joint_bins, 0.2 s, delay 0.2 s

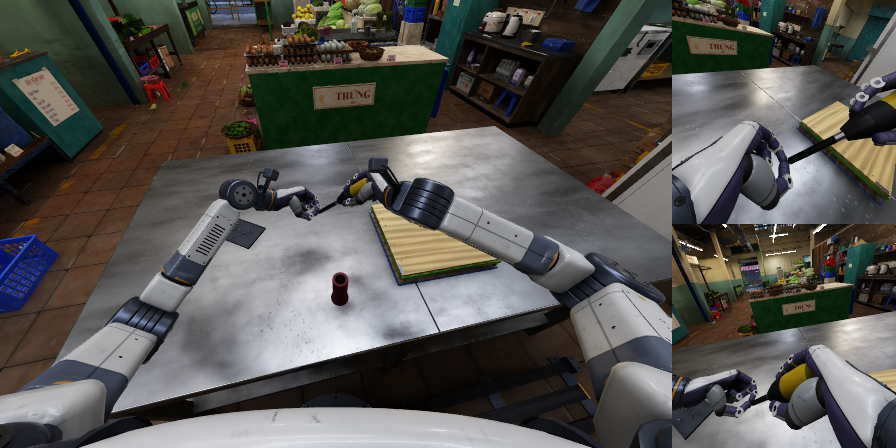R joints 56 41 -60 124 27 -64 103, 558 -32 227, 25 68 -69, 96 -23 13, 27, tips 15 24 124, 23 66 125, 6 66 125, -10 43 56, -22 42 51. L joints 36 27 -30 94 70 -64 33, 585 53 129, -23 -71 -66, -96 26 6, 0, tips 18 -41 107, 19 -53 108, 7 -45 63, -10 -43 57, -22 -41 51. Torso joints 645. Base. Head 0 48. Camera 129 0 595, 67 0 -74, 0 -100 0

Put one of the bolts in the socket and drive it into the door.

128 128 128 128 128 128 128 31 128 128 128 128 128 128 128 128 128 128 128 128 128 128 128 132 128 124 131 118 122 139 1 128 128 128 128 128 128 128 128 128 128 128 128 128 128 128 128 128 128 128 128 128
